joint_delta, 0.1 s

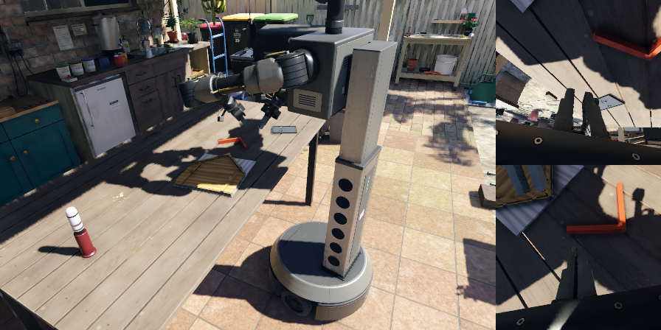R joints 65 37 -101 117 -27 -27 -104, 441 -57 105, 25 62 -75, 93 -37 0, 2. L joints 75 26 -89 98 -63 11 42, 447 52 153, -27 -49 -83, 88 -48 0, 13. Torso joints 787. Base. Camera -474 1141 767, 56 -65 -51, -78 -63 -4

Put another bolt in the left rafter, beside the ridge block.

R431492521496614473424499 L490465499461530493519500
